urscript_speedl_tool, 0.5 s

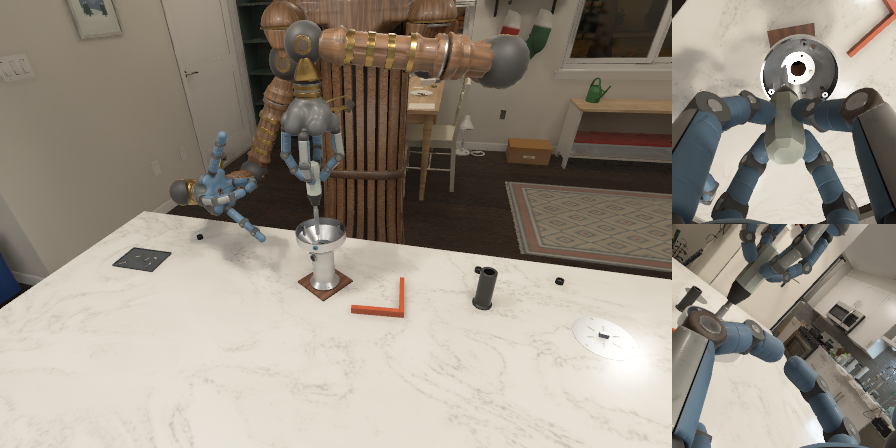R -248 404 825, 83 -23 -50, -51 0 -86, 8, tips 0 -14 163, 146 0 158, 0 14 163, -144 0 160. L -71 350 791, -2 100 -1, 98 2 -19, 27, tips 0 23 177, 22 -1 177, -2 -24 177, -25 2 177. Base. Camera 1434, -2 53 85, 100 5 0

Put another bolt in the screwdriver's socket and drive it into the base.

speedl(in_tool([0.000, 0.000, 0.000, 0.00, 0.00, 0.00]), a=5) # right
rq_move(244) # right
set_thumb([0.000, 0.000, 0.000]) # right
set_index([0.000, 0.000, 0.000]) # right
set_middle([0.000, 0.000, 0.000]) # right
set_ring([0.000, 0.000, 0.000]) # right
speedl(in_tool([-0.001, 0.002, 0.006, 0.00, 0.00, 0.00]), a=5) # left
rq_move(240) # left
set_thumb([0.000, 0.000, 0.000]) # left
set_index([0.000, 0.000, 0.000]) # left
set_middle([0.000, 0.000, 0.000]) # left
set_ring([0.000, 0.000, 0.000]) # left
set_base([0.000, 0.000, 0.000])
